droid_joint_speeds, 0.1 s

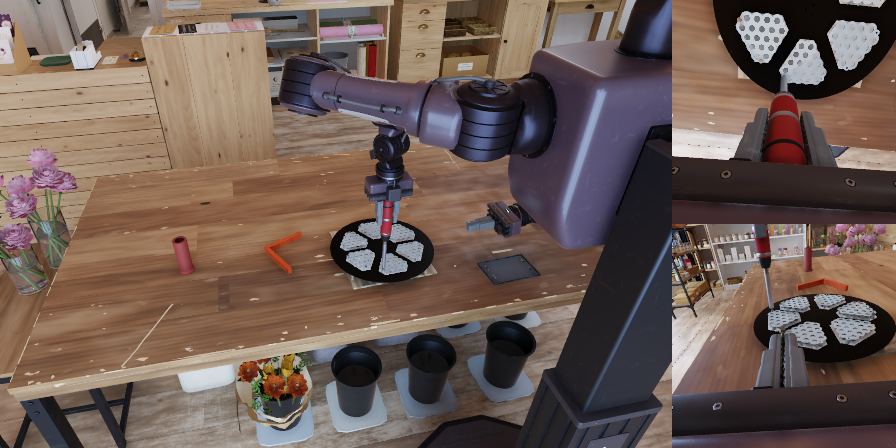R joints 42 32 -95 59 -1 57 -141, 451 -15 883, 0 99 -13, 100 0 0, 2. L joints 95 54 -120 110 -64 -6 -33, 417 249 971, 0 0 -100, 5 -100 0, 29. Torso joints 872. Base. Camera -520 563 1644, 80 -16 -58, -20 -98 -1

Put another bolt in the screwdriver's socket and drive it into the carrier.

[0.00, 0.00, 0.00, 0.00, 0.00, 0.00, 0.00, 1.00, 0.00, 0.00, 0.00, 0.00, 0.00, 0.00, 0.00, 1.00, 0.000, 0.000, 0.000, 0.00]
